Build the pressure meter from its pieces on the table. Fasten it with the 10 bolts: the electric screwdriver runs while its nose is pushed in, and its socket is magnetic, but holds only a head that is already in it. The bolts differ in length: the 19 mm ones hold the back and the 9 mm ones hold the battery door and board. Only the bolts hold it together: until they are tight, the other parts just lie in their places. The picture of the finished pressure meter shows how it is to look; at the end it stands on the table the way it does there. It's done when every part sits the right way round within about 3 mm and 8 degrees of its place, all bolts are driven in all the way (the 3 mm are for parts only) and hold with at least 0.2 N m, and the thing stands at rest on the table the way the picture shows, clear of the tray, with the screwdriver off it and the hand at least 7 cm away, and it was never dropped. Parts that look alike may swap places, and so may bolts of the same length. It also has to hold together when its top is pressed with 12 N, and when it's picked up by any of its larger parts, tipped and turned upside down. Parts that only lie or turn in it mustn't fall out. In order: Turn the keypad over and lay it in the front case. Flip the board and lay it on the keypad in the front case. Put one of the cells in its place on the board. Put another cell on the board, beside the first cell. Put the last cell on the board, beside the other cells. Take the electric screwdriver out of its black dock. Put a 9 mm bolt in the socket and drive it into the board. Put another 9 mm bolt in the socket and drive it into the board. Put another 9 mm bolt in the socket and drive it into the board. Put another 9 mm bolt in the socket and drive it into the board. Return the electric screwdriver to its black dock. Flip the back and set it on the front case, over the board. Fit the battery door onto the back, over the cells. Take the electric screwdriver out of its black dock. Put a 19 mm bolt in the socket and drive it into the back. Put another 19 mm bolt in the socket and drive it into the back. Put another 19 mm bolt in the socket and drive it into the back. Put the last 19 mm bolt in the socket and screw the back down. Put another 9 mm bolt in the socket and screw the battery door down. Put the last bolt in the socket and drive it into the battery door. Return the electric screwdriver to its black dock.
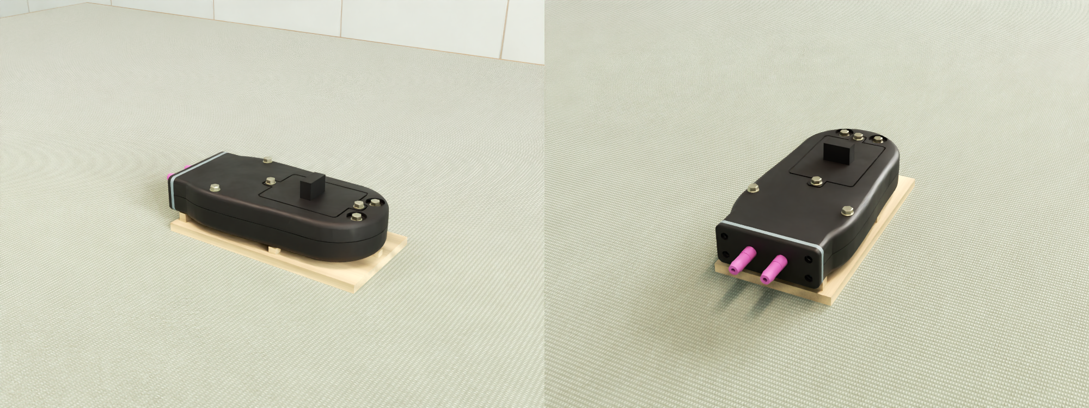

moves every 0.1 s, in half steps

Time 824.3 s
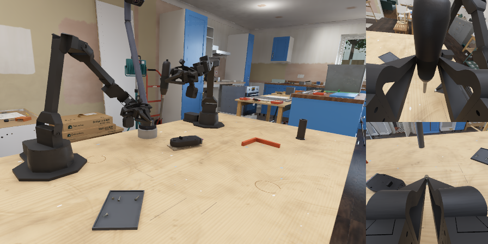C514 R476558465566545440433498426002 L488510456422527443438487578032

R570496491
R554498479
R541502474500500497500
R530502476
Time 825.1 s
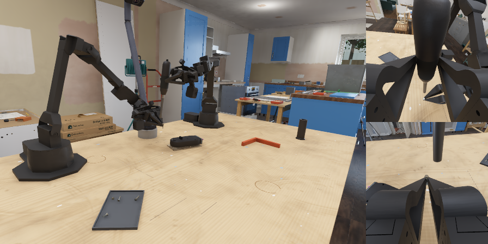C514 R487559460566545439433499426002 L488510456422527443438487578032

R504484502503500497500
hold
hold
R503484503504500496500
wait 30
L504450513491500505500
L506444516
L512444519490500507500
L517446522491500508500
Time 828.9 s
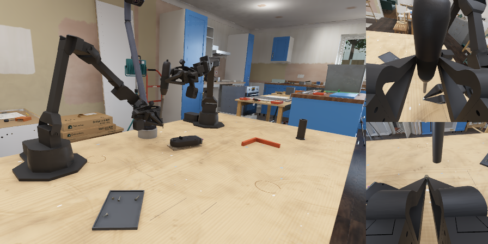C514 R487559460566545439433499426002 L488511456422527443439486578032

L523450523490500509500
L524448524491502511500
L524448524491502511500
L523448523
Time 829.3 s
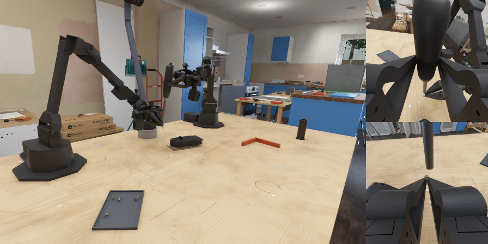C514 R487559460566545439433499426002 L491513457421526444439484578032

L517448522490500509500
L513446521
L509444519
hold
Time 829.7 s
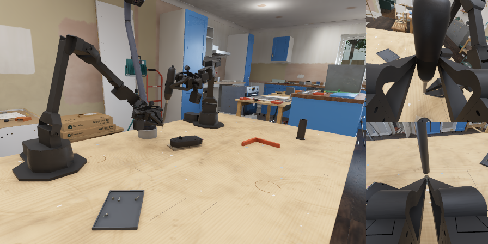C514 R487559460566545439433499426002 L493516457421525444440483578032

hold
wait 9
L503442516
L502452514491500505500
L501464513493498504500
